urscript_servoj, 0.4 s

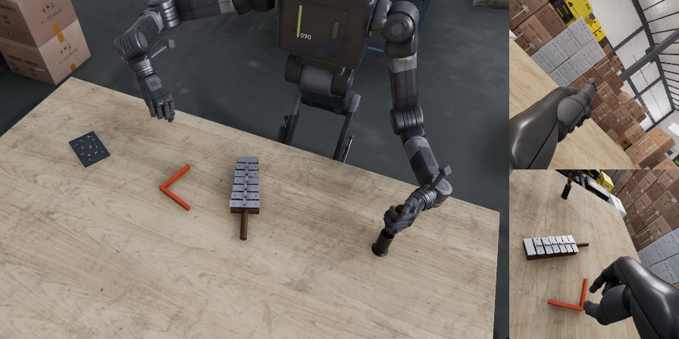R joints 60 64 -47 91 101 -75 -40, 479 -328 249, 0 1 -100, 49 87 1, 6, tips 15 31 124, 15 62 126, 6 44 74, -10 40 66, -21 39 59. L joints 7 20 23 79 118 -58 -7, 496 334 193, 34 -93 14, -92 -36 -16, 0, tips 55 -100 78, 22 -59 89, 5 -53 86, -12 -52 84, -31 -60 85. Torso joints 323. Base. Camera 1194 268 1083, -58 -25 -77, -40 91 1
servoj([1.0492, 1.1191, -0.8234, 1.5866, 1.7637, -1.3150, -0.7029]) # right
rq_move(238) # right
set_thumb([0.015, 0.031, 0.124]) # right
set_index([0.015, 0.062, 0.126]) # right
set_middle([0.006, 0.044, 0.074]) # right
set_ring([-0.010, 0.040, 0.066]) # right
set_little([-0.021, 0.039, 0.059]) # right
servoj([0.1242, 0.3459, 0.4080, 1.3755, 2.0630, -1.0197, -0.1301]) # left
rq_move(255) # left
set_thumb([0.055, -0.100, 0.078]) # left
set_index([0.022, -0.059, 0.089]) # left
set_middle([0.005, -0.053, 0.086]) # left
set_ring([-0.012, -0.052, 0.084]) # left
set_little([-0.031, -0.060, 0.085]) # left
set_torso([0.323])
set_base([0.000, 0.000, 0.0000])

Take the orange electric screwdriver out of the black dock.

rq_move(239) # right
set_ring([-0.010, 0.040, 0.065]) # right
servoj([0.1218, 0.3512, 0.4063, 1.3964, 2.0566, -1.0082, -0.1106]) # left
set_thumb([0.054, -0.100, 0.078]) # left
set_index([0.022, -0.057, 0.087]) # left
set_middle([0.005, -0.053, 0.085]) # left
set_ring([-0.012, -0.051, 0.082]) # left
set_little([-0.031, -0.060, 0.084]) # left
set_base([0.000, 0.000, -0.0005])
